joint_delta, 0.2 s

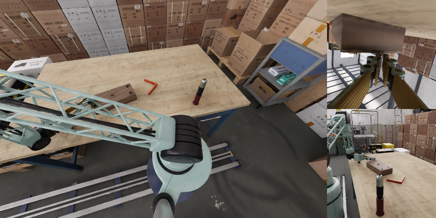R joints -26 63 104 -65 95 -13, 710 -11 85, 1 -100 -1, 100 1 -2, 6. Torso joints 9. Base. Camera 17 148 668, 29 -49 -82, -86 -51 0

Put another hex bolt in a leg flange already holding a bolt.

R500500500500500500499 B500500500
